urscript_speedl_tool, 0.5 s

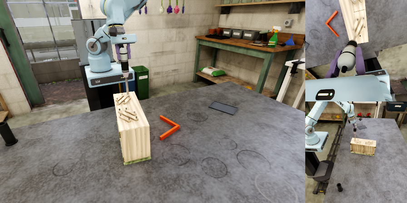R -142 161 701, 8 96 -25, -96 0 -29, 33. Base. Camera 521, -1 48 88, 100 2 0

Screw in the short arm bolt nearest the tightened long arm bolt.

speedl(in_tool([0.010, 0.001, -0.028, 0.00, 0.00, 0.00]), a=5)
rq_move(183)
set_base([0.000, 0.000, 0.000])
